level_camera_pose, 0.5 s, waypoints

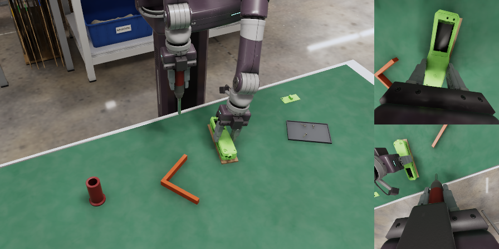R -19 688 892, 0 100 1, -97 1 -24, 32. L 134 879 851, -20 98 -4, 96 21 20, 49. Base. Camera 1682, 1 69 72, 100 -1 0
R495672473500600501403501476032 L533720463480598496596521520049 B500500500

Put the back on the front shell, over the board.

R495672473500600501403501476022 L532720462495600500598505520045
